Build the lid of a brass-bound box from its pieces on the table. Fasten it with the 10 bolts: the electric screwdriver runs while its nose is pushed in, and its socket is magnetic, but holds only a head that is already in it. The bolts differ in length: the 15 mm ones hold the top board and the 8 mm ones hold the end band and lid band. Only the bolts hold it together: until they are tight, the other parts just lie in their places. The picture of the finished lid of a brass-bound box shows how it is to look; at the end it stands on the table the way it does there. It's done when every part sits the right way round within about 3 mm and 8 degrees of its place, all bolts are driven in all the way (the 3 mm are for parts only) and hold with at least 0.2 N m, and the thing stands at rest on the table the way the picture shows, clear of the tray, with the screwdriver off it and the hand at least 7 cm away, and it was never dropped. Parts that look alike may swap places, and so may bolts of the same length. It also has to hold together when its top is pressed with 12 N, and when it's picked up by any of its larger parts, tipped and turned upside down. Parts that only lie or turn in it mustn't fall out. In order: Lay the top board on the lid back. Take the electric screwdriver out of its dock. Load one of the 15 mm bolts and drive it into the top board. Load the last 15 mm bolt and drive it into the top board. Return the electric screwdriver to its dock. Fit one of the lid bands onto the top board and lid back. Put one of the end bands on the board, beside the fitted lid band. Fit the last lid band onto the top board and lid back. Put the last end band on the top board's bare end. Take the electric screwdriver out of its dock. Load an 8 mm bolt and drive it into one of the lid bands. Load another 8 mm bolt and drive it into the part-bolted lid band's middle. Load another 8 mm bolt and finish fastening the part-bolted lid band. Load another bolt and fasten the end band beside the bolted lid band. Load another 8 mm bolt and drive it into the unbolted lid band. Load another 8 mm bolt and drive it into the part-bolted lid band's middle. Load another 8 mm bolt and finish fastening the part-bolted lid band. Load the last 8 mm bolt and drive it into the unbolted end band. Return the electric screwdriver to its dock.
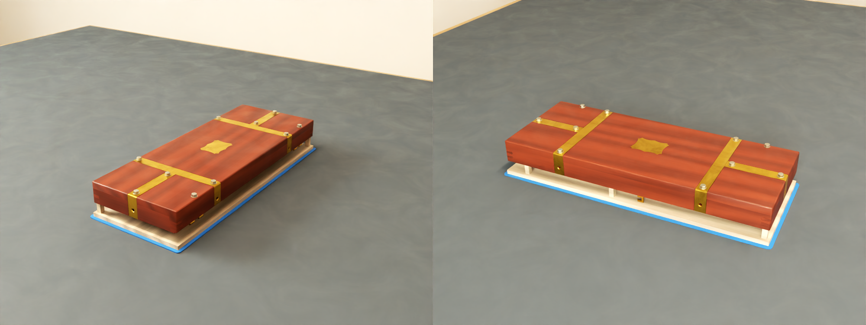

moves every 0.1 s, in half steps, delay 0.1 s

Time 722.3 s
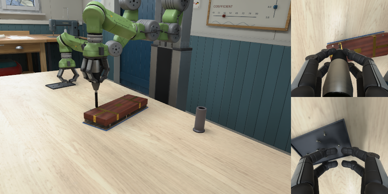C519 R390597599506599490587500550008t518488630i518512630m482512630r482488630e453549643 L455561484500600497570502571014t519514645i518484645m482488644r482512644e506512542

Li503528486m503524488r503477488
L503508503i503528486m503523488r503477488
Li503528486m503523488r503477488
Li503528486m503524488r503477488
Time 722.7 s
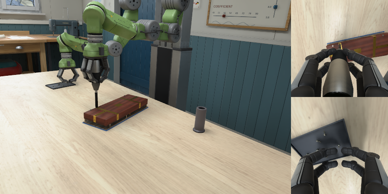C519 R390597599506599490587500550008t518488630i518512630m482512630r482488630e453549643 L455561485500600497570502571014t519514645i518484645m482488644r482512644e506512542

Li503528486m503524488r503477488
Li503528486m503523488r503477488
L502508501i503528486m503523488r503477488
Li503528486m503523488r503477488
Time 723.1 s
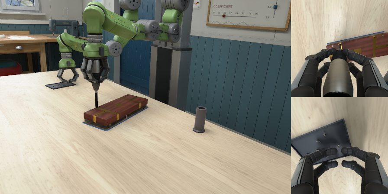C519 R390597599506599490587500550008t518488630i518512630m482512630r482488630e453549643 L455561485500600497570502571014t519514645i518484645m482488644r482512644e506513542

Li503528486m503524488r503477488
L503508503500500497500i503528485m503524487r503477488
Li503528485m503523487r503477488
Li503528486m503523488r503477488
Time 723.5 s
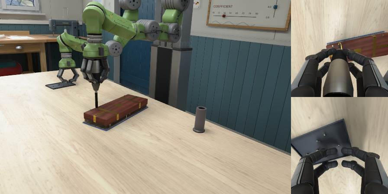C519 R390597599506599490587500550008t518488630i518512630m482512630r482488630e453549643 L455561485501600497571501571014t519515645i518484645m482488644r482512644e505512542

Li503528486m503523488r503477488
L502508501i503528486m503523488r503477488
Li503528486m503523488r503477488
Li503528486m503523488r503477488
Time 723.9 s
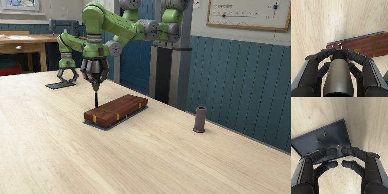C519 R390597599506599490587500550008t518488630i518512630m482512630r482488630e453549643 L455561485501600497571501571014t519515645i518484645m482488644r482512644e505512542

L503508503i503528486m503523488r503477488
Li503529485m503523488r503477488
Li503528486m503523488r503477488
Li503528486m503523488r503477488
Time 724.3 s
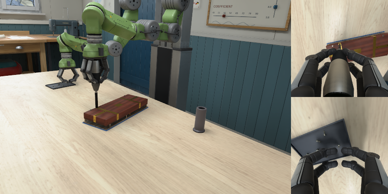C519 R390597599506599490587500550008t518488630i518512630m482512630r482488630e453549643 L455561485501600497570501571014t519514645i518484645m482488644r482512644e505512542

Li503528486m503523488r503477488
L504508501i503528486m504523488r504477488
Li504528486m504523488r504477488
Li504528486m504523488r504477488
Li504528486m504523488r504477488
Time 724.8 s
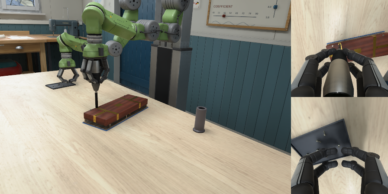C519 R390597599506599490587500550008t518488630i518512630m482512630r482488630e453549643 L455561485501600497571501571014t519514645i518484645m482488644r482512644e505513542

Li504528486m504523488r504477488
Li504528486m504523488r504477488
Li504528486m504523488r504477488
Li504528486m504523488r504477488
Li504528486m504523488r504477488e505416507
Li504528486m504523488r504477488
L504504501i504528486m504523488r504477489
L503500503i504528486m504523488r504478489e500506500
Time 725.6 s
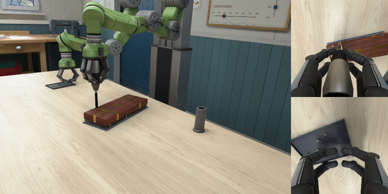C519 R390597599506599490587499550008t518488630i518512630m482512630r482488630e453547643 L455561485501600497570501571013t519514645i518484645m482488644r482512644e506502543

L502492501i504528486m504523488r504477488
L503488500i504528486m504523488r504477488
L503486500i504528486m504523488r504477488e498504499
Re498494499 L502484501i504528486m504523488r504477488
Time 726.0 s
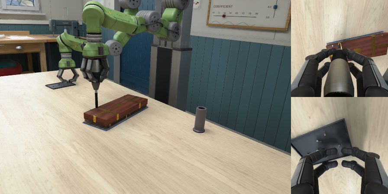C519 R390597599506599490587500550008t518488630i518512630m482512630r482488630e453548643 L455560485502600498570500571014t519514645i518484645m482488644r482512644e506502543

Li504528486m504523488r504477488
L502492504i504528486m504523488r504477489
Li504528486m504523488r504477489
L502496501i504528486m504523488r504477488
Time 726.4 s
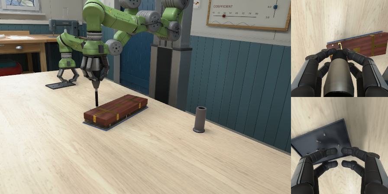C519 R390597599506599490587500550008t518488630i518512630m482512630r482488630e453547643 L455559485502600497570501571014t519514645i518484645m482488644r482512644e506502543

Li504528486m504523488r504477488
Li504528486m504523488r504477488
Li504528486m504523488r504477488
Li504528486m504523488r504477488
Li504528486m504523488r504477488
L502496501i504528486m504523488r504477488
Li504528486m504523488r504477488
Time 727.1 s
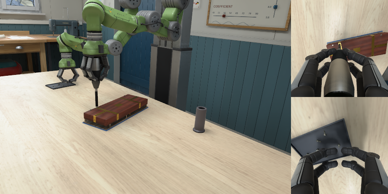C519 R390597599506599490587500550008t518488630i518512630m482512630r482488630e453547643 L455559485502600497570501571014t519514645i518484645m482488644r482512644e506502543

Li504528486m504523488r504477488
Li504528486m504523488r504477488
Li504528486m504523488r504477488
Li504528486m504523488r504477488
Li504528486m504523488r504477488
Li504528486m504523488r504477488
Li504528486m504523488r504477488
Li504528486m504523488r504477488
Li504528486m504523488r504477488
Li504528486m504523488r504477488
Li504528486m504523488r504477488
Li504528486m504523488r504477488
Li504528486m504523488r504477488
Li504528486m504523488r504477488
Li504528486m504523488r504477488
Li504528486m504523488r504477488
R502504501500502500500 Li504528486m504523488r504477488
R502508501500504500500 Li504528486m504523488r504477488
R500510500 Li504528486m504523488r505477488
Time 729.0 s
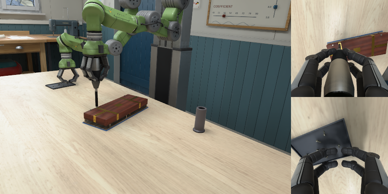C519 R390598599506599490587499549008t518488630i518512630m482512630r482488630e453547643 L455559485502600497570501571014t519514645i518484645m482488644r482512644e506502543

R500510500500502500500 Li504528486m505523488r505477488
R500508500 Li505528486m505523488r505477488
R502506501 Li505528486m505523488r505477488
R502502501 Li505528486m505523488r505477488
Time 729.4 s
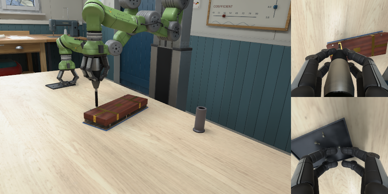C519 R390600599506599491588499548008t518488630i518512630m482512630r482488630e453548643 L455559485502600497570501571014t519514645i518484645m482488644r482512644e506502543

Li505528486m505523488r505477488
Li505528486m505523488r505477488
Li505528486m505523488r505477488
Li505528486m505523488r505477488
Rt500501500i500499500m500499500r500501500 Li505528486m505523488r505477488
Rt500505500i500495500m500495500r500505500 Li505528486m505523488r505477488
Li505528486m505523487r505477488
Ri500495500m500495500r500505500 Li505528486m505523487r505477488
Rt500503500i500496500m500495500r500505500 Li505528486m505523488r505477488
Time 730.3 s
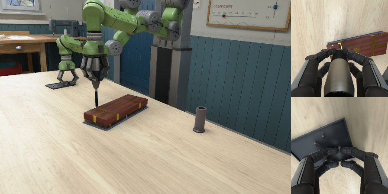C519 R390600599506599491588499548000t518492630i518508630m482509631r482491631e453548643 L455559485502600497570501571014t519514645i518484645m482488644r482512644e506502543

Rt500499500i500498499m500498499r500502499 Li505528486m505523488r505477488
Rt500501499i500497498m500497498r500503498 Li505528486m505523488r505477488
Rt500502499i500496498m500496498r500504498 Li505528486m505523487r505477488
Li505528486m505523487r505477488
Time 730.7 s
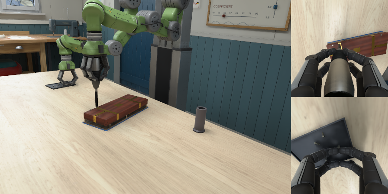C519 R390600599506599491588499548000t518492630i518506630m482507631r482493631e453548643 L455559485502600497570501571014t519514645i518484645m482488644r482512644e506502543

Li505528486m505523488r505477488
Rm500497498r500503498 Li505528486m505523488r505477488
Li505528486m505523488r505477488
Li505528486m505523487r505477488
Li505528486m505523487r505477488
Li505528486m505523487r505477488
Li505528486m505523488r505477488
Li505528486m505523488r505477488
Li505528486m505523487r505477488
Li505528486m505523487r505477488
Li505528486m505523487r505477488
Li505528486m505523488r505477488
Li505528486m505523488r505477488
Li505528486m505523487r505477488
Li505528486m505523487r505477488
Li505528486m505523487r505477488
Li505528486m505523488r505477488
Li505528486m505523488r505477488
Li505528486m505523487r505477488
Li505528486m505523487r505477488
Li505528486m505523487r505477488
Li505528486m505523488r505477488
Li505528486m505523488r505477488
Li505528486m505523487r505477488
Li505528486m505523487r505477488
Li505528486m505523487r505477488
Li505528486m505523487r505477488
Li505528486m505523487r505477488
Li505528486m505523487r506477488
Li505528486m505523487r506477488
Li506528486m506523488r506477488
Li506528486m506523488r506477488e497508497
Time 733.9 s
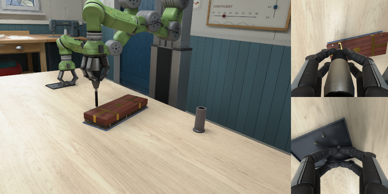C519 R390600599506599491588499548000t518493631i518506631m482506630r482494630e453548643 L455559485502600497570501571014t519514645i518484645m482488644r482512644e506502543

R502498501 L502490501i506528486m506523487r506477488
R502494501 L500486506502500501500i506528486m506523487r506477488
R502488501 L495484515506500508500i506528486m506523487r506477488e500506497
R502484501500504500500e498490499 L489488528512502513500i506528486m506523487r506477488
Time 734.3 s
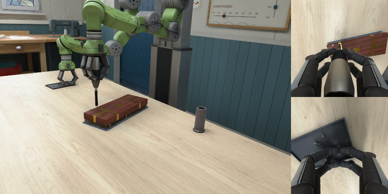C519 R390600599506599490588499548000t518493631i518506631m482506630r482494630e453548643 L455557485501600498571501571014t519514645i518484645m482488644r482512644e506503543

R501474498498510499500 L482496545523502520500i506528486m506523487r506477488e510514501
R502462494498520496500 L473508561530502529500i506528486m506523488r506477488
R508454488499536492500 L471522573536504534500i506528486m506523487r506477488
R510446479499552486500 L467520577540504537500i506528486m506523487r506477488
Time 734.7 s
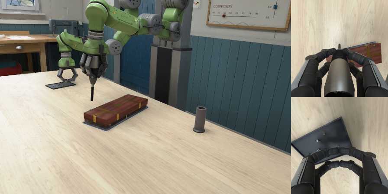C519 R390595598506599489591498541000t518493631i518506631m482506630r482494630e452546642 L450558494487598513571501570014t519514645i518484645m482488644r482512644e509506544

R510446477499562483500 L467522580542504537500i506528486m506523487r506477488
R510450477499566480500 L465524581541504538500i506528486m506523488r506477488
R512460476499566480500 L465526581541504538500i506528486m506523488r506477488
R512472476500566479500 L466524579541502538500i506528486m506523487r506477488
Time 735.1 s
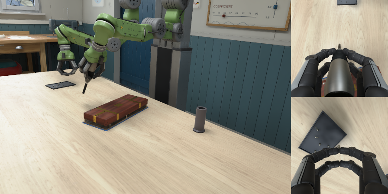C519 R392584593512598484599488498000t518493631i518506631m482506630r482494630e450540641 L442562512462583541573500568014t519514645i518484645m482488644r482512644e514511547

R511484475501568477500t500503498 L468522573538502536500i506528486m506523487r506477488
R509492474503568476500 L472520563532502530500i506528486m506523487r506477488e502542507
R512498474504566474500 L481514547524502521500i506528486m506523488r506477488
R512500474504564474500 L489508531515502513500i506528486m506523488r506477488e500528503
